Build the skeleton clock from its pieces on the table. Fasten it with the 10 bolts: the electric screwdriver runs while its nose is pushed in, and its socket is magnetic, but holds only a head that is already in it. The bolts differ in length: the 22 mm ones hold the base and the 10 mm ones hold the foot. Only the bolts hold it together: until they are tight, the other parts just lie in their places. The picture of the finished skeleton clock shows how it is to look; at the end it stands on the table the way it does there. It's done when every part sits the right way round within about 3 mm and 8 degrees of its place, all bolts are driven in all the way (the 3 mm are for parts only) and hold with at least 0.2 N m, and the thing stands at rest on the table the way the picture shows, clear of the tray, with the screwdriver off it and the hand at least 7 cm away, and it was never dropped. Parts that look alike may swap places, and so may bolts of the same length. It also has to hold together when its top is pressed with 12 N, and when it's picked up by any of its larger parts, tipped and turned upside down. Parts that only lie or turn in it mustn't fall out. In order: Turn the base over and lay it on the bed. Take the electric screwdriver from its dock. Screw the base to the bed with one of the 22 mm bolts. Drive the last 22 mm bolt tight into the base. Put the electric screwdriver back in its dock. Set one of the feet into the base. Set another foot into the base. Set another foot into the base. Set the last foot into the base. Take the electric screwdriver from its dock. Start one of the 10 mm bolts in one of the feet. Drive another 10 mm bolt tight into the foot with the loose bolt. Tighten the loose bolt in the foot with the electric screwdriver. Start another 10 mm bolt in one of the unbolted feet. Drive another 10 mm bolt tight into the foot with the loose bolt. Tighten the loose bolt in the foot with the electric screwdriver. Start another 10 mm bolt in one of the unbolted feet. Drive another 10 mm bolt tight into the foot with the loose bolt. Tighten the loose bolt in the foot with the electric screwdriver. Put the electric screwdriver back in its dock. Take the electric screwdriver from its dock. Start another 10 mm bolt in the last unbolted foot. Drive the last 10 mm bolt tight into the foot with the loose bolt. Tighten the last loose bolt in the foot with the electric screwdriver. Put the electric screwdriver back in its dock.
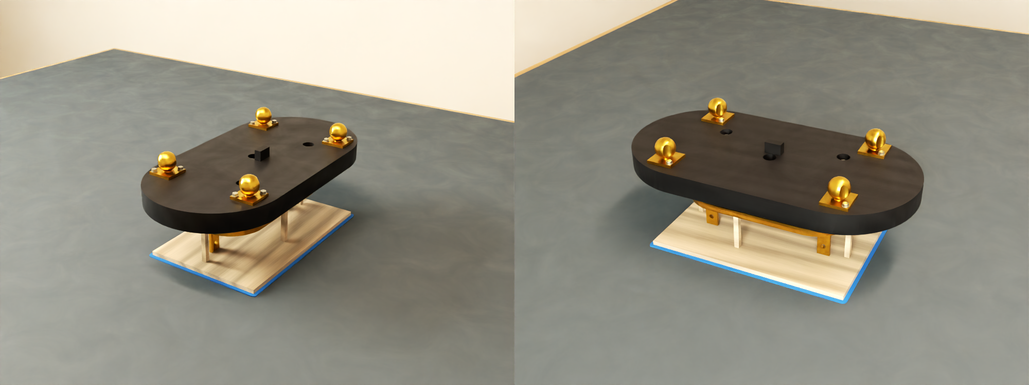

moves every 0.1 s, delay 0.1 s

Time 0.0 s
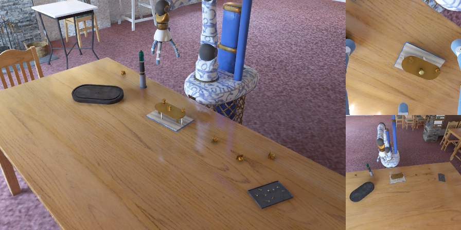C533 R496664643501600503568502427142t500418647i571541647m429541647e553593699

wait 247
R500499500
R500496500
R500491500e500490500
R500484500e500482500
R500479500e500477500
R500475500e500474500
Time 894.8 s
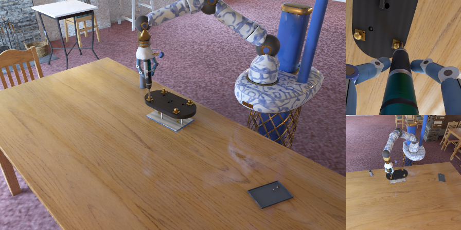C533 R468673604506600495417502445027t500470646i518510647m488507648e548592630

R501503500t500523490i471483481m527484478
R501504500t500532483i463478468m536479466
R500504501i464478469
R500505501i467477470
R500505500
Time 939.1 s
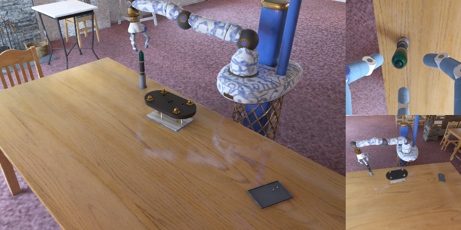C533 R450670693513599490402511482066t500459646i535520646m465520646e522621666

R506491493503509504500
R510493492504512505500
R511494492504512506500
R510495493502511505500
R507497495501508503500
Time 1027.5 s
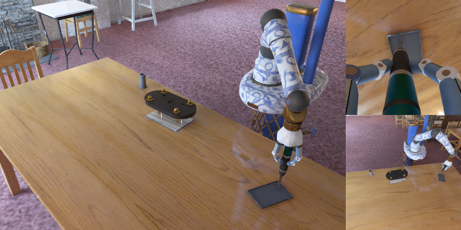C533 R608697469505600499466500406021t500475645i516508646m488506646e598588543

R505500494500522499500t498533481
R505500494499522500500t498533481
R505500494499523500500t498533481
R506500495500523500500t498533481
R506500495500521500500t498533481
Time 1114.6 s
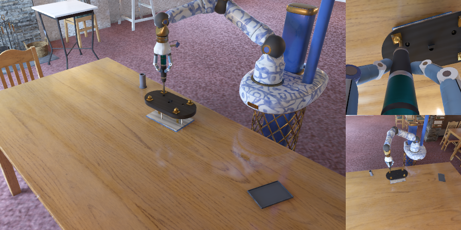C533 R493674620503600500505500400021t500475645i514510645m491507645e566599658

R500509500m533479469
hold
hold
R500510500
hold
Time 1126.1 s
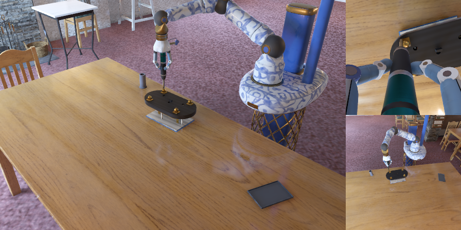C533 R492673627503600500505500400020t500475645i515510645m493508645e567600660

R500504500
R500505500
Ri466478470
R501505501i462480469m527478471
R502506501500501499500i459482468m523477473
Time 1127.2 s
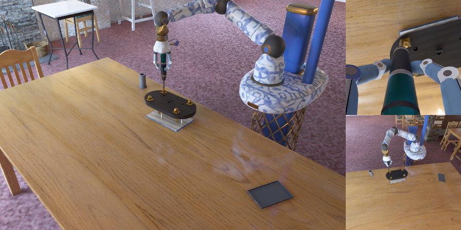C533 R492674627503600500505500400020t500474645i516510645m495509644e567600661

hold
R499509501
hold
R500510501
R500510500
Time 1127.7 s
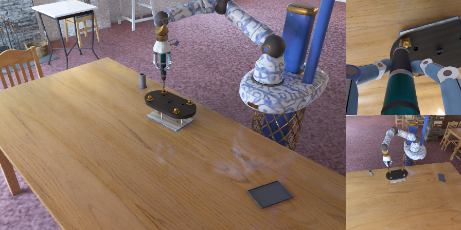C533 R492674627503600500505500400020t500475645i516510645m495509644e567601660

hold
hold
R499511501
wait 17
R500510500
R500508500
R499504500e500505504
R499499501
R500495501
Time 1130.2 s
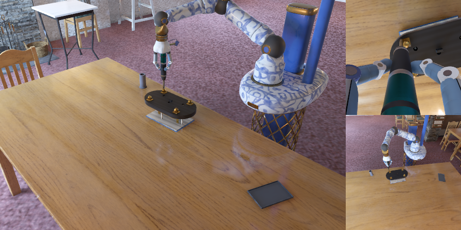C533 R492674627503600501505500400020t500474645i516510645m495509644e567601661

R500493500
R500490500
R500485500
R501485500
R500487500
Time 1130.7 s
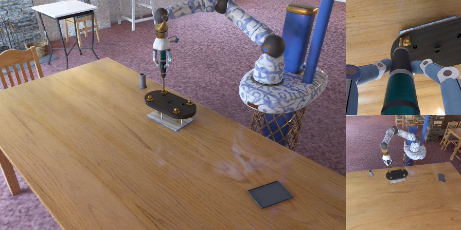C533 R492670627503600500505500400020t500474645i516510646m495509644e568599660

R500491501
R500495500
R500498500
hold
hold
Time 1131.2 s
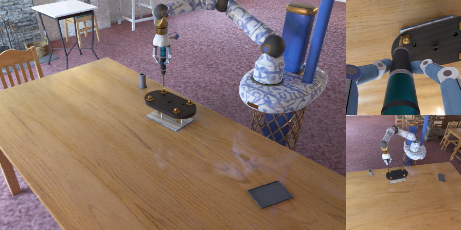C533 R492666627503600500505500400020t500474645i516510646m495509644e568597660

hold
hold
hold
hold
hold
hold
hold
hold
hold
hold
hold
hold
hold
hold
hold
hold
Ri465478470
hold
hold
hold
hold
hold
hold
hold
hold
hold
hold
hold
hold
hold
hold
hold
hold
hold
hold
hold
hold
hold
hold
hold
hold
Rm529478469
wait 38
Ri466477470
hold
hold
Ri465478470
hold
hold
hold
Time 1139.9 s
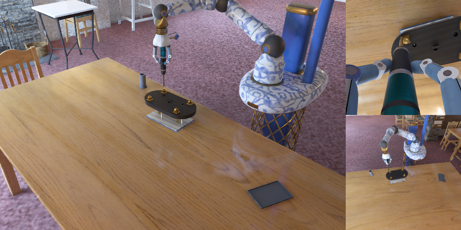C533 R492666627503600500505500400020t500474645i516510646m495509644e568597660

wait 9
R500498500
R500496500
R501494499
R501493499
R501493499
R500494499
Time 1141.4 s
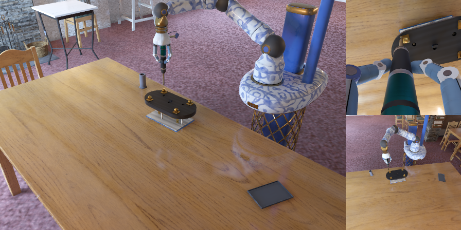C533 R492664627503600500505500400020t500474645i516510646m495509644e568597659

R500495500
hold
hold
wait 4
B500494500
B500485500
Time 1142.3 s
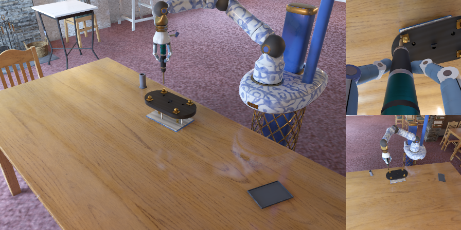C533 R492663627503600500505500400020t500474645i516510646m495509644e568596659

B501476500
B501469500
B501463501
B502459501
B502456500
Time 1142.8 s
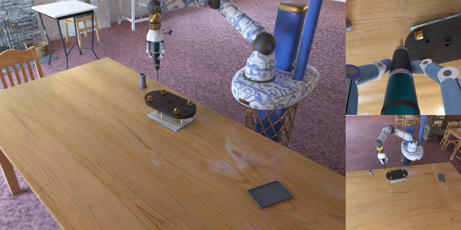C533 R482662636503600500505500400020t500474645i516510646m495509644e558596669

B501455500
B501458500
B501464500
B501470500
B501478500
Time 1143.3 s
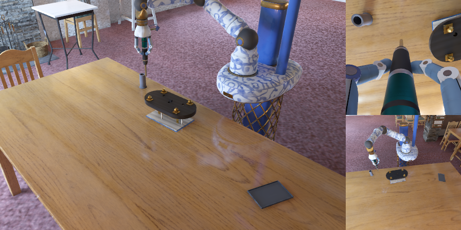C533 R465663652503600500505500400020t500474645i516510646m495509644e541596685

B501486500
hold
hold
hold
hold
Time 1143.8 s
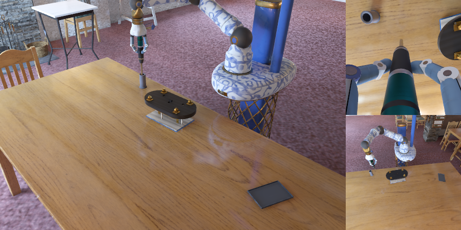C533 R460663657503600500505500400020t500474645i516510646m495509644e537596689

hold
hold
hold
hold
hold
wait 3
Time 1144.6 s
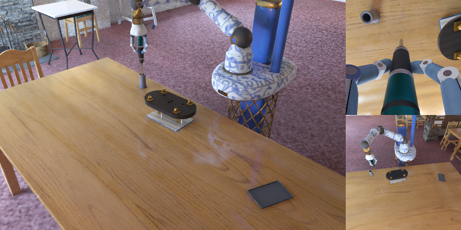C533 R460663657503600500505500400020t500474645i516510646m495509644e537596689

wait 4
R501496502500501500500
R501494504500503500500
R502496512500508500500
R502500521500513500500
R504504531500519500500
R505508539500524499500
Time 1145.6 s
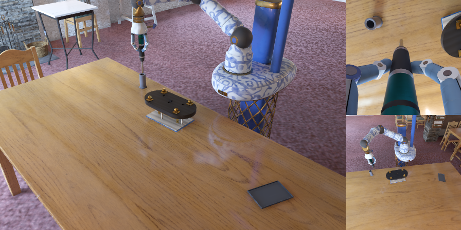C533 R460662662503600499493500400020t500474645i516510646m495509644e539595690

R505510538500524499500
R505509533501521500500e508505511
R504505523501514500500
R502502514500508500500
R501501506500504500500
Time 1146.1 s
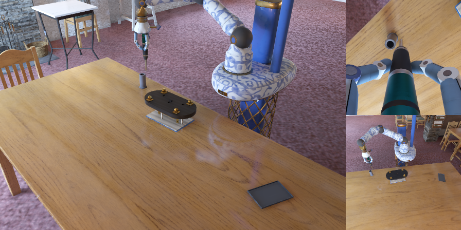C533 R461667681503600498456500410020t500474645i516510646m495509644e544597696

Ri466477470
hold
hold
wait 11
R499499501
R497499503
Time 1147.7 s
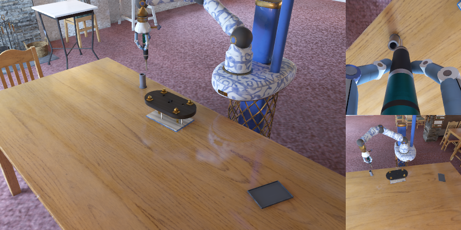C533 R461667682503600498453500412020t500474645i516510646m495509644e544597696

R494500505
R490502509
R487504511
R487508510
R490513508
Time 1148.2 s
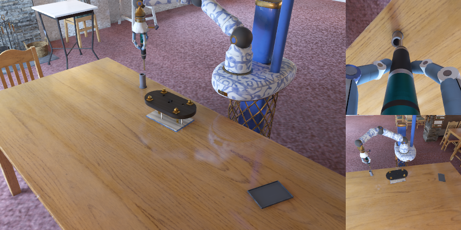C533 R456669686503600498453500412020t500474645i516510646m495509644e540600695

R494518505
R498523502
R500527500
R501528500e498514506
R501527500
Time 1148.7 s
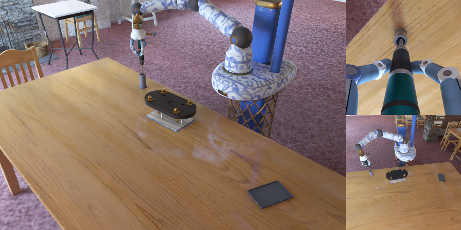C533 R453681689503600498453500412020t500474645i516510646m495509644e536607695

R500524500m528478470
R500518500
R500512500
R501509501
R501507500
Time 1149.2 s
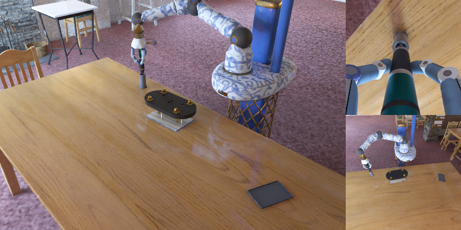C533 R454693689503600498453500412020t500474645i516510645m495509644e535612697

R500506499
R500504499
R501502500
R501501500
hold
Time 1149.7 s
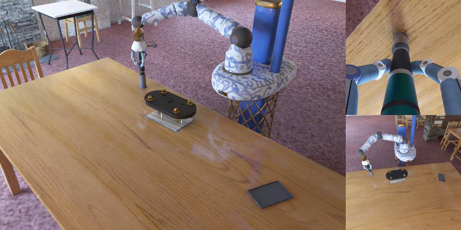C533 R454697689503600498453500412020t500474645i516510645m495509644e535614697

hold
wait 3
R501500500t500528485i468479474m527480473
Rt500513495i484489491m513490490
Rt500499500i500499500m501500500
R500499499t500499500i501500500m499500500
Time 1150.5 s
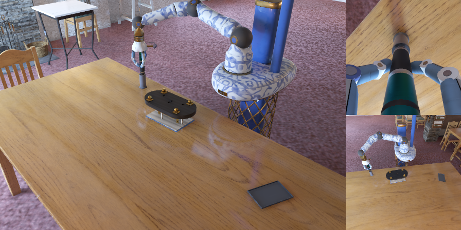C533 R454697689503600498453500412021t500474646i516510646m495509645e535614698

Rt500499500i502501500m499501500
Rt500499499m499501499
Rt500497499i503501499m498501499
Rt500490500i510505500m484506500
Rt500484501i515508501m476510502
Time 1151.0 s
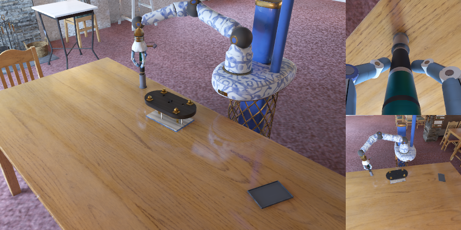C533 R454697689503600498453500412027t500470646i518511646m492511645e535614697

Ri515508501m476510502
Rt500493500m484506501
Rt500499500
Rt500503500m496501500
Rt500504500
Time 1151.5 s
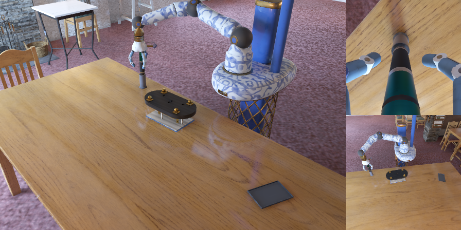C533 R454697689503600498453500412066t500455646i534520647m466520647e535614697

Rm499500500
hold
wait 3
R500497500
R501494500
R501486500
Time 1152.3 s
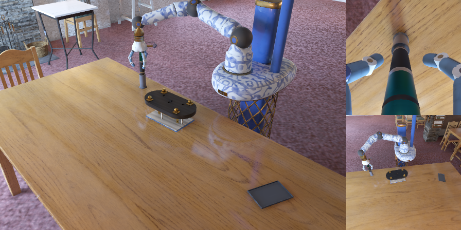C533 R454696689503600498453500412065t500459646i535520647m465520647e535614697

R500476500e503492499
R500467500
R500459500
R499456500
R499456500
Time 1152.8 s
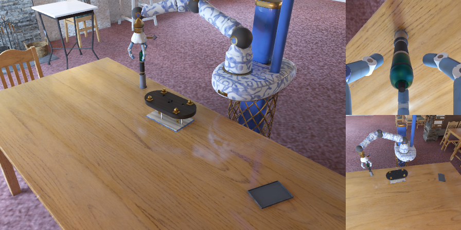C533 R454682689503600498452500412065t500459646i535520647m465520647e537607696

R499464499e500489494
R500475500
R500487501
hold
hold
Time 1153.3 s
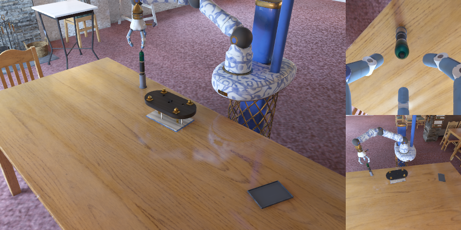C533 R454665689503600498453500412065t500459646i535520647m465520647e537601693

hold
hold
hold
hold
hold
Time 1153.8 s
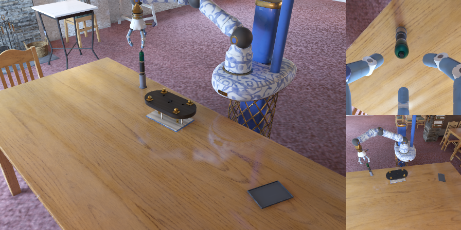C533 R454665689503600498453500412065t500459646i535520647m465520647e537601693

hold
hold
hold
hold
hold
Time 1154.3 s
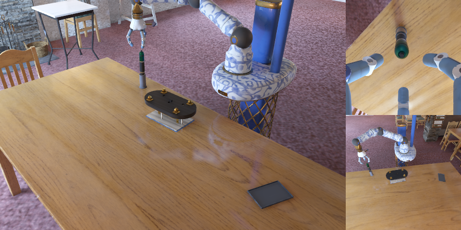C533 R454665689503600498453500412065t500459646i535520647m465520647e537601693

done
